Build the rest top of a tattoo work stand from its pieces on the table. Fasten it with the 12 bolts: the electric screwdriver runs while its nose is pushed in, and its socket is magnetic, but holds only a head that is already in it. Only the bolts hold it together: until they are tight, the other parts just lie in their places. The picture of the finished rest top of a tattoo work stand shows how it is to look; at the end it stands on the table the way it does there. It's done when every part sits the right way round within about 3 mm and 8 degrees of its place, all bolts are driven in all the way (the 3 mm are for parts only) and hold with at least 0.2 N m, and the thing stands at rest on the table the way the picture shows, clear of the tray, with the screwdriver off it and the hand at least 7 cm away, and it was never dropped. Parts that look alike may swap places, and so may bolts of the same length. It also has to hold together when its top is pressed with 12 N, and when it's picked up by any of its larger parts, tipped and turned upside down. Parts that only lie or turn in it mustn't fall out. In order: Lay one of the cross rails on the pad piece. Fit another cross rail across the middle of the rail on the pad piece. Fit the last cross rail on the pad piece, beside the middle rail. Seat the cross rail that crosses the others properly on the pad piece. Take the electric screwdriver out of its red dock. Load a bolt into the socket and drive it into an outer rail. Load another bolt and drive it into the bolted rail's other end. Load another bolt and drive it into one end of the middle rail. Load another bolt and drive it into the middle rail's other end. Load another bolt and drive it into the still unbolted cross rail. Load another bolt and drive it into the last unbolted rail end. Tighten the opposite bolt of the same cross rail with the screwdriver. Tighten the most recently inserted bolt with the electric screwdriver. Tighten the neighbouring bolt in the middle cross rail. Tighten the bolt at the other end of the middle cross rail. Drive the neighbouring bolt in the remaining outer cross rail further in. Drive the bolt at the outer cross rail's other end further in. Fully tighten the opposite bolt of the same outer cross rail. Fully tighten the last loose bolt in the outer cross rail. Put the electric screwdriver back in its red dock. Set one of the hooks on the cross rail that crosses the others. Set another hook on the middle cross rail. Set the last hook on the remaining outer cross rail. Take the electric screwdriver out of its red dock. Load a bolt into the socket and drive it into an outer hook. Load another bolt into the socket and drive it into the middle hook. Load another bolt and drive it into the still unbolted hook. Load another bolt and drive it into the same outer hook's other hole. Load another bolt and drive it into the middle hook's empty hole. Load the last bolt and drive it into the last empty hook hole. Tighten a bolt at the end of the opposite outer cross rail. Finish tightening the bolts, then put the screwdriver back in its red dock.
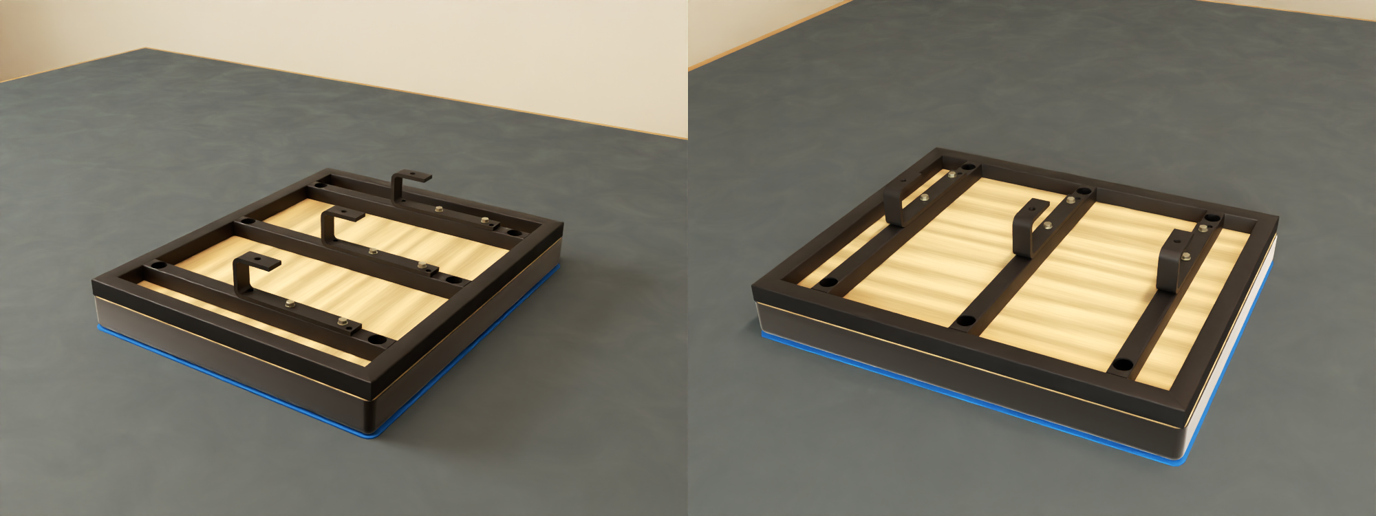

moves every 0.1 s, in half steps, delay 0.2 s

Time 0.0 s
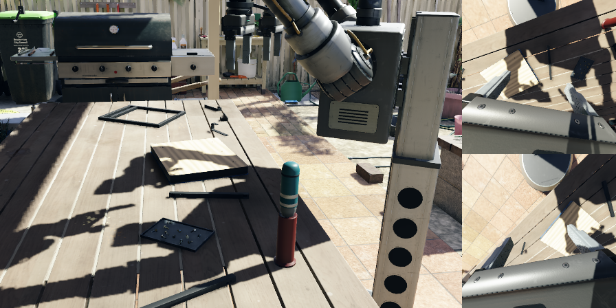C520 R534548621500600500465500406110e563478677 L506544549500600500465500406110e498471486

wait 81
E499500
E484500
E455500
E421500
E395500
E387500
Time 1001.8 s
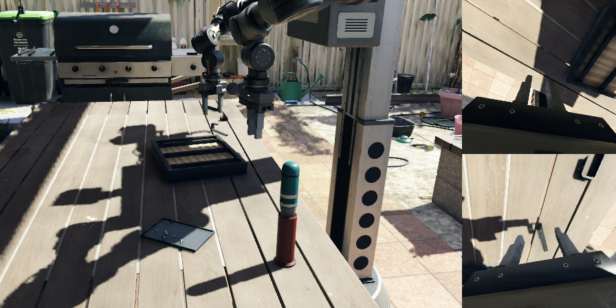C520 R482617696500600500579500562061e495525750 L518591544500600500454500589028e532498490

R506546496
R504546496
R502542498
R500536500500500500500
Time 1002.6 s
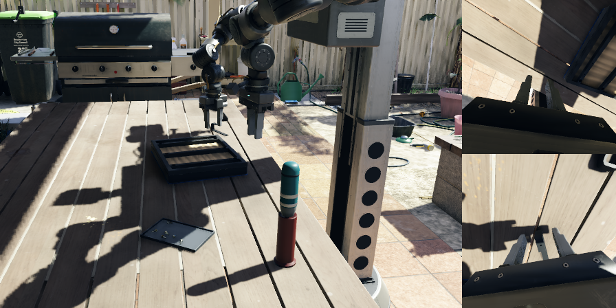C520 R483631695500600500578500562052e497533748 L518591544500600500454500589028e532498490

hold
hold
R500500500500500500460
R500500500500500500460
R502500500500500500460
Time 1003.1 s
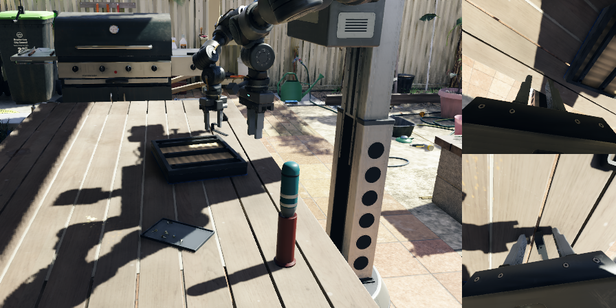C520 R483632695500600500578500562052e497533747 L518591544500600500454500589028e532498490

R502500500500500500468
hold
hold
hold
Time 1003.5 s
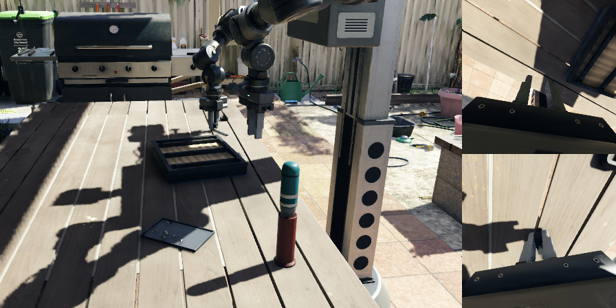C520 R483632695500600500578500562013e498533747 L518591544500600500454500589028e532498490

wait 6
R500496498
R500490498
R500478498
R498462496500498500500
R497452486500492500500
R490450465500482500500
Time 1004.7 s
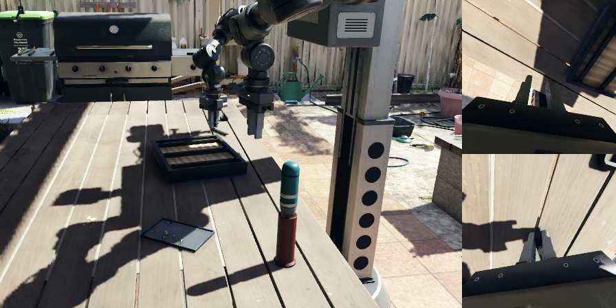C520 R483629695500600500578500562013e497531748 L518591544500600500454500589028e532498490

R483458443500472498500
R476470419500460498500e439484427
R470480405500450500500e428476407
R467484396500444500500e427470394
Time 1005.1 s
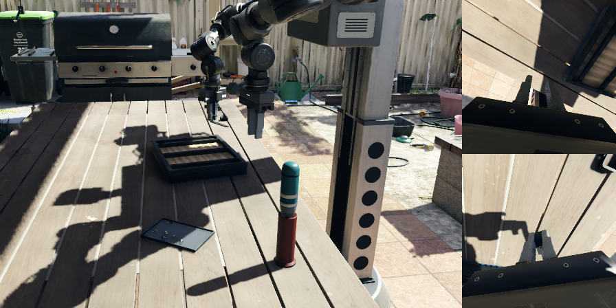C520 R480620687500600500569500573013e489528741 L518591544500600500454500589028e532498490

R465486394500444500500
R465486392500444500500
R469486392500444500500e459484390
R469484390500444500500e459466384
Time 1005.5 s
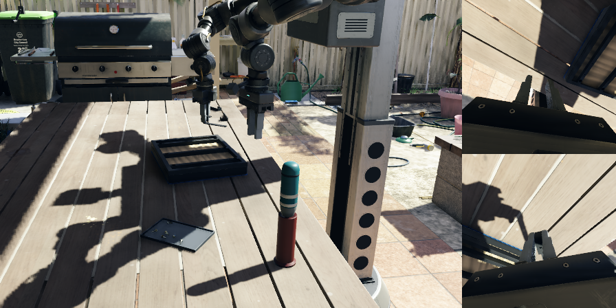C520 R474617667501600500537500593013e477524720 L518592544500600500454500589028e532498490

R467484392500444502500
R467486392500444502500
R471490397500446500500
R472496407498452500500
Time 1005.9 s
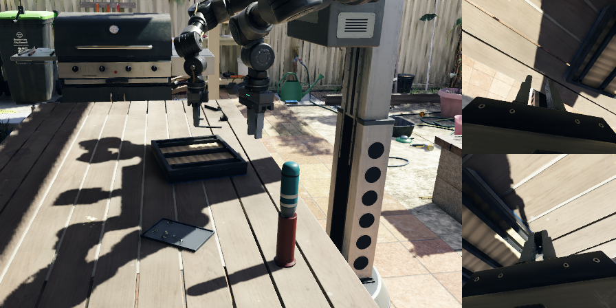C520 R468615648501600500504500600013e472520702 L518591544500600500454500589028e532498490

R477506427498462500500
R482516451500474500500
R489520473500484502500
R496520490
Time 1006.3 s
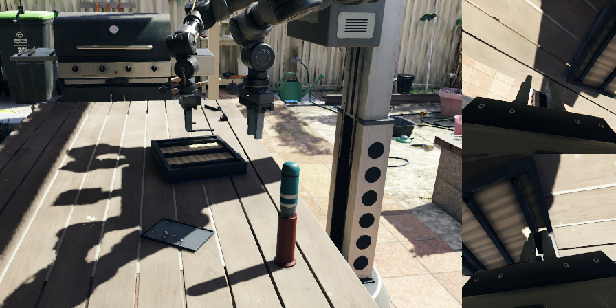C520 R462614628501600500469500595013e471518680 L518592544500600500454500589028e532498490

R500516498
hold
hold
hold
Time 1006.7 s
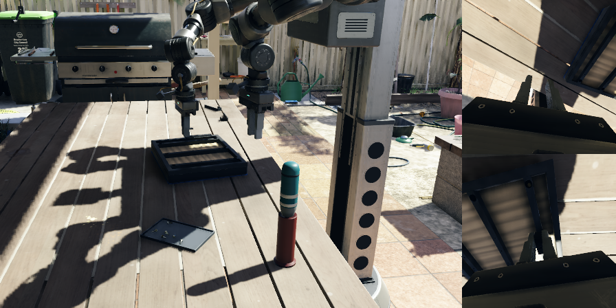C520 R461618626500600500464500593013e472520678 L518591544500600500454500589028e532498490

hold
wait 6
R500504500
R500508500500502498500
R500510500
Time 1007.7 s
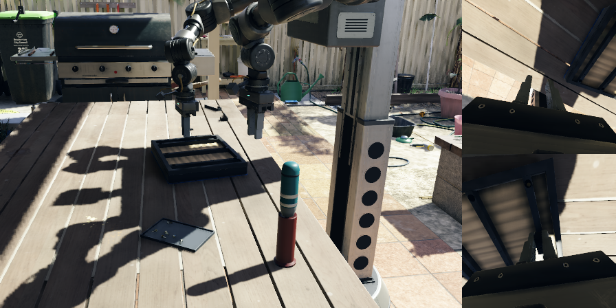C520 R461618626500600500465500594013e472520678 L518591544500600500454500589028e532498490

R498510500500502500500
R498510500
R500508500
R500504500
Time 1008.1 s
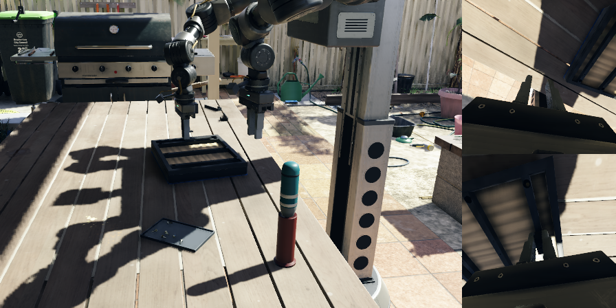C520 R461621626501600500466500594013e473522677 L518592544500600500454500589028e532498490

R500502500
R500502500
hold
hold
hold
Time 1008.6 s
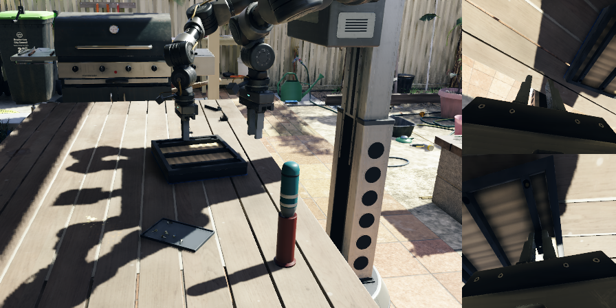C520 R461621626501600500466500594013e473522677 L518591544500600500454500589028e532498490

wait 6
R502502502
R504500502
hold
R502500502
R500500502
R498502500
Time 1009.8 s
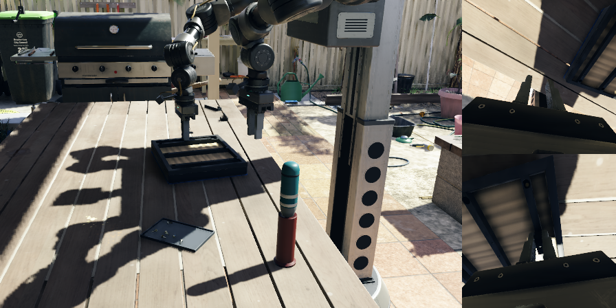C520 R461621626500600500466500594013e473522678 L518592544500600500454500589028e532498490

hold
R500502498
R502502498
R502504500
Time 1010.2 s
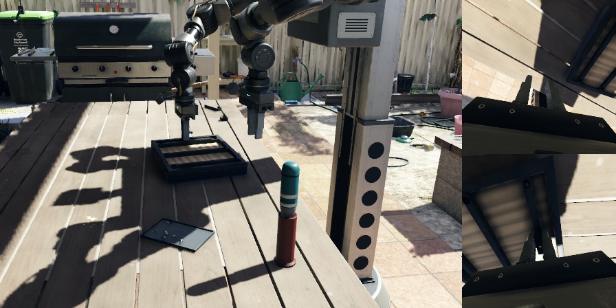C520 R461621626501600500466500594013e473522677 L518591544500600500454500589028e532498490

hold
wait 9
R502506500500500500514
R502506500500500500513
hold
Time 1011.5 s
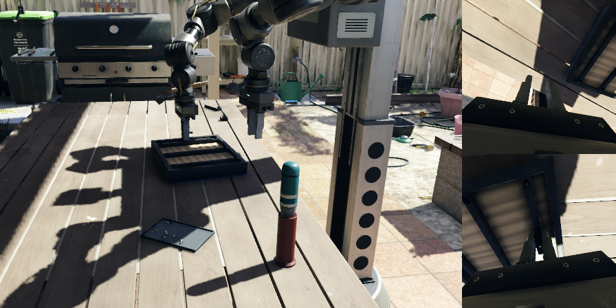C520 R461621626500600500466500594013e473522677 L518591544500600500454500589028e532498490

hold
R500494500
R500482500
R500464500
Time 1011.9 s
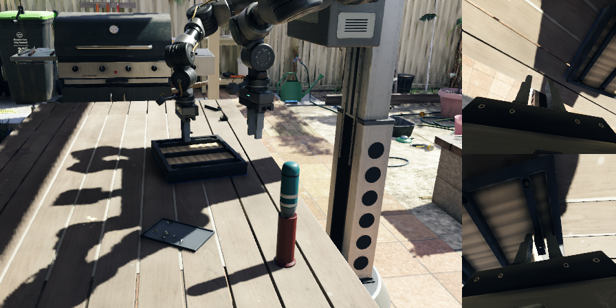C520 R461622626500600500466500594026e473522677 L518592544500600500454500589028e532498490

R500440500
R498430500500500500536e483452513
R500438500
R502460500
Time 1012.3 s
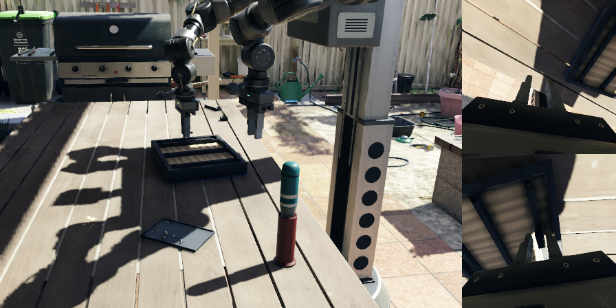C520 R461614626500600500466500594026e471516679 L518591544500600500454500589028e532498490

R502480500
hold
hold
hold
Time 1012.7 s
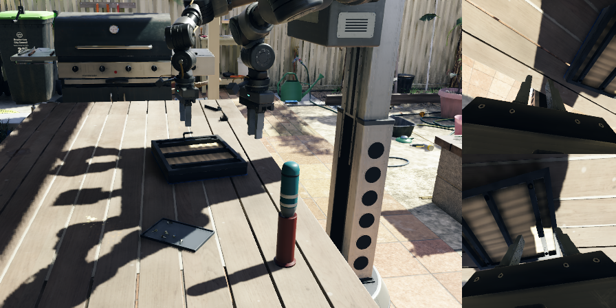C520 R461606626500600500466500594062e470512680 L518591544500600500454500589028e532498490

hold
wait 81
R502502506500504500500
R503502518500508500500
R510504539500516500500
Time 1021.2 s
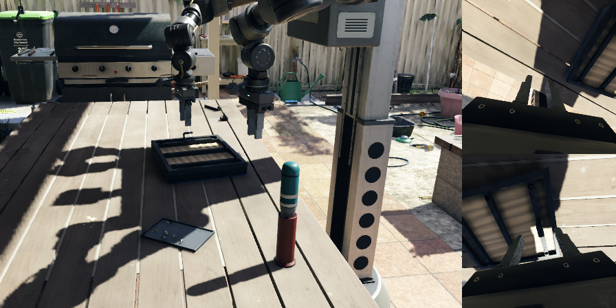C520 R461606626500600500466500594062e470512680 L518591544500600500454500589028e532498490

R515506559500526500500
R522510581500536500500
R527510597500544500500
R531512608500548500500
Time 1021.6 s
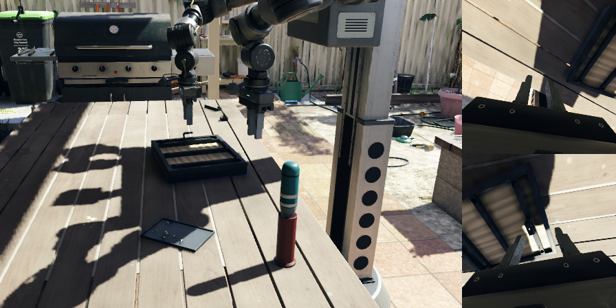C520 R464608637500600500482500598062e469515692 L518592544500600500454500589028e532498490

R531512612500550498500
R531514614500548498500e525508613
R529514611500548500500
R531514610500548500500
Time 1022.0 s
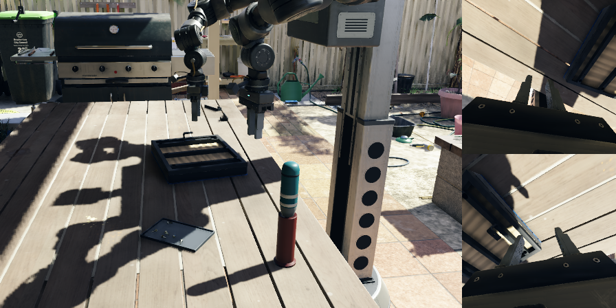C520 R470610658501600500515500599062e473517713 L518591544500600500454500589028e532498490

R531512608500548500500
R531512610500550500500
R531514610500550500500
R531514608500548500500
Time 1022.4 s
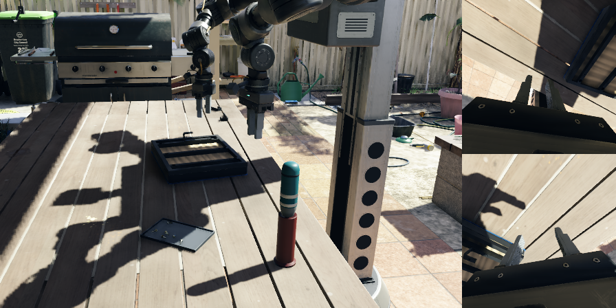C520 R476613680500600500547500588062e481518735 L518592544500600500454500589028e532498490

R531514608500548500500e560486591
R529514607500548500500
R529514609500550498500
R529514609500550498500
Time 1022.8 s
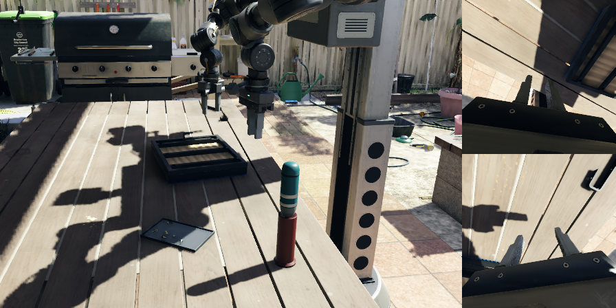C520 R482616701500600500573500568062e493516753 L518592544500600500454500589028e532498490

R529512609500548500500
R529512609500548500500
R529512609500548500500
R525512601500546500500
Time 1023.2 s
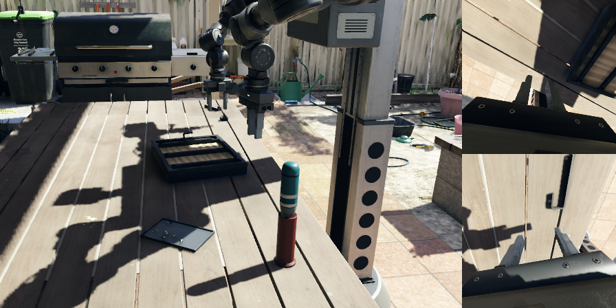C520 R488618723500600500592500539062e508512768 L518591544500600500454500589028e532498490

R524510593500542502500
R519508573500534502500
R514506549500522500500
R507504526500512500500
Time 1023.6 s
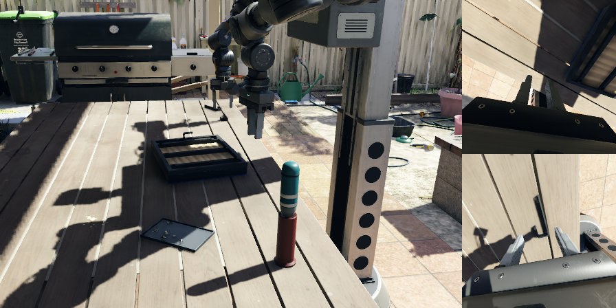C520 R492620741500600500599500512062e520507776 L518591544500600500454500589028e532498490

R503500512500506500500
hold
hold
hold
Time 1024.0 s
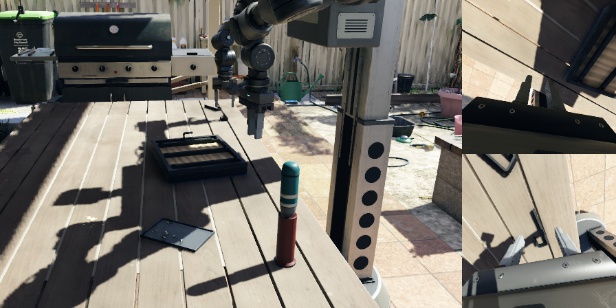C520 R493621745500600499600500506062e522506777 L518591544500600500454500589028e532498490

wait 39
R502504500500496500479
R504514500500488500500
R506524500502482498500
R506534502502478498500
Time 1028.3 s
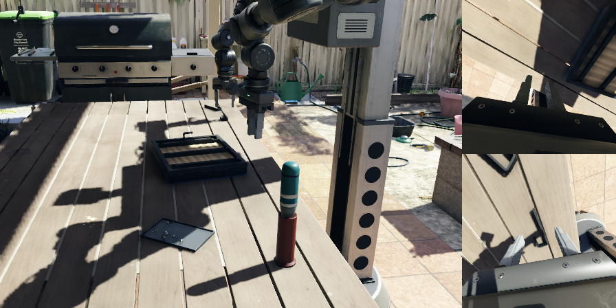C520 R494622745500600499600500509048e522507777 L518591544500600500454500589028e532498490

R506540502500480500500e483518487
R504542500500488500500
R500536500
R500526500
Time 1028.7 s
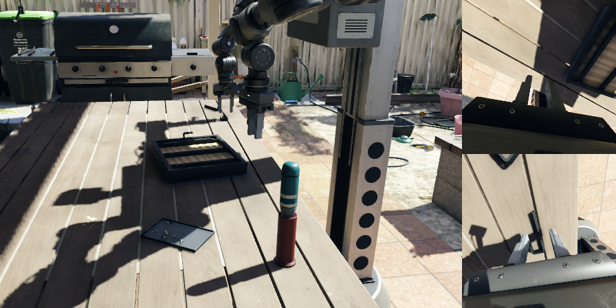C520 R495629745501600500598499521041e518510774 L518591544500600500454500589028e532498490

R500514500
R500506500
hold
hold
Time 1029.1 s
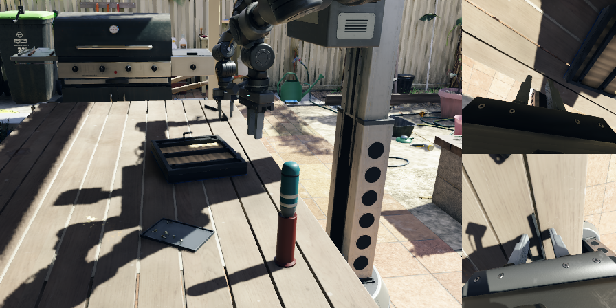C520 R494633745501600500598499521041e517513773 L518591544500600500454500589028e532498490

R502500500500500500460
hold
hold
hold
hold
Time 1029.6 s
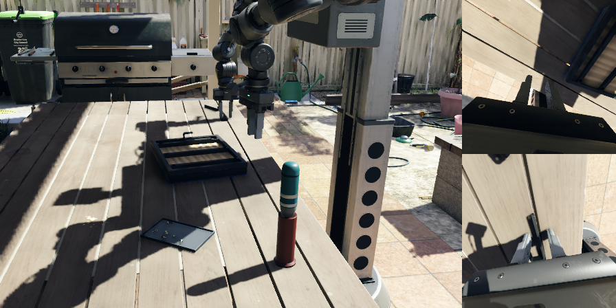C520 R495633745501600500598499521026e517513773 L518591544500600500454500589028e532498490

hold
hold
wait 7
R500494500 L498500506502496500500
R500486500 L491500516504492500534
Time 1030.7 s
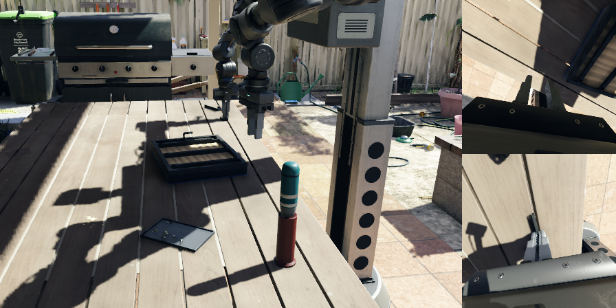C520 R495633745501600500598499521003e517513773 L518591544500600500454500589028e532498490

R498470496500498502500 L480500535508482500500
R498454490498498504500 L471500555512472503500
R493444476496494510500 L463500574516462503500
R486444455493488518500 L456500588518456501500
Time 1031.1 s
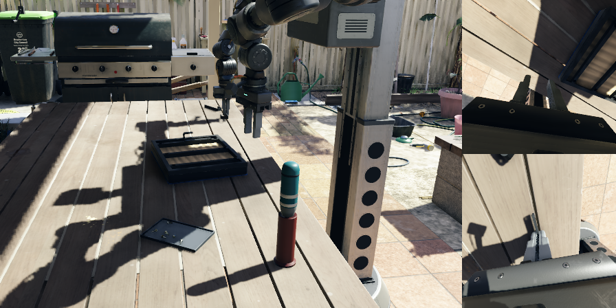C520 R495628744499600500597501522003e519510775 L515592550499600505445495583048e529499493

R479450429491482528500 L449500596522452499500
R472458405488478537500 L449498598522452497500e464516540
R471464389486474545500 L451498598524452497500
R471466383488474549500 L451498598524452495500
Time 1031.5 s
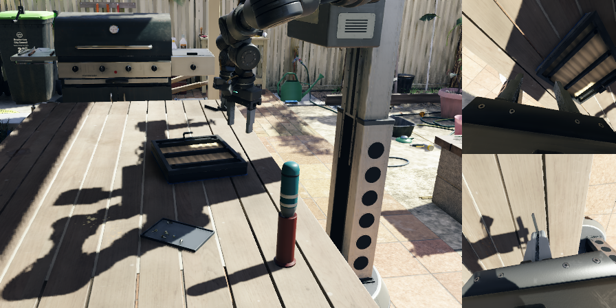C520 R491618732483598493593518532003e523506777 L505592568496598517422486561062e522503500

R471466383490474550500 L457502596524452493500
R469464382492476552500 L455498598524454491500
R469464384492476552500 L455496598524454491500e472530545
R471466387494478552500 L457498598525454489500
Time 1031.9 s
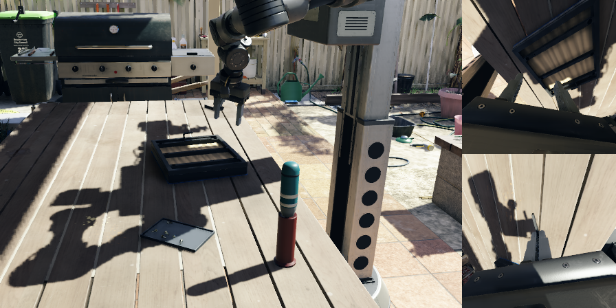C520 R486612711458589483578545544003e523509776 L497591585493595530407483533062e517507506

R471466387497478554500 L459498598525454487500
R471466389499482556500e506644424 L459496598527456485500
R473468389501484556500 L461498598527456483500
R475468387503486558500 L461498598527458481500
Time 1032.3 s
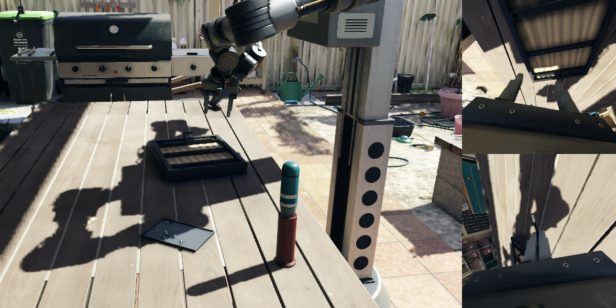C520 R480605689434569471550569552003e522527770 L489591604490590542401488501062e512514516

R475468389503488558500e543628402 L464498590525460483500e490538552
R475468387503490558500e559618401 L468498583523464483500
R479472395505492554500e564600407 L477498563519474487500
R485474401506494550500e560582411 L486498543512482491500
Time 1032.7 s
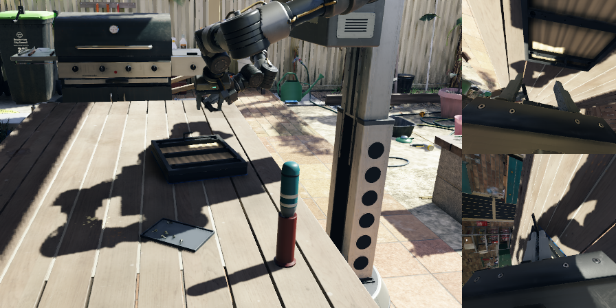C520 R474598664415538464512582557003e529559748 L481591625486582555405505469062e509523529

R490480421504496540500 L491498524508490496500
R493486444503498528500
R495492470501498516500
R499496486
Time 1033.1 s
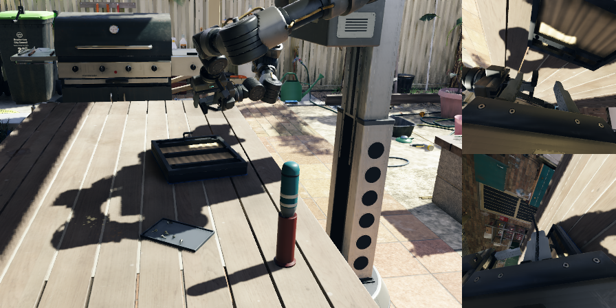C520 R471594648408514462488580559003e537571733 L478591631485579559408512462062e509526532

hold
hold
hold
L500500500
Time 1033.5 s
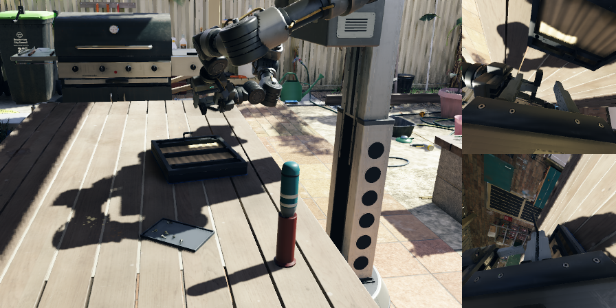C520 R471593647408512462485579559003e537572732 L478590631485579559408511462062e509526532

R500500500
hold
hold
hold
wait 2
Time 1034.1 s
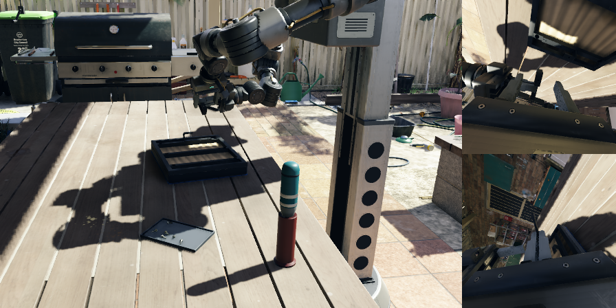C520 R471593647408512462485579559003e537572732 L478591631485579559408511462062e509526532

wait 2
L500500500500500500467
L500504504
L500510508
L497522516
L495530520
L495534524
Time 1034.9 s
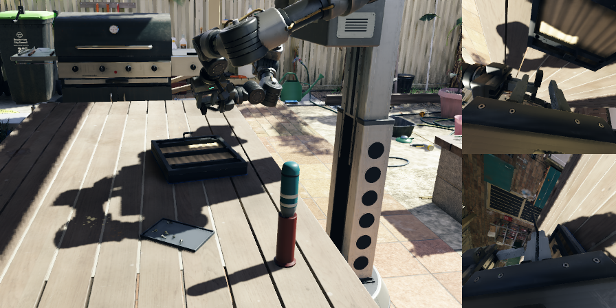C520 R471593647408512462485579559003e537572732 L478592632485579559408511462034e509527533

L495532522
L495524518502500500500
L498514510
L500508504
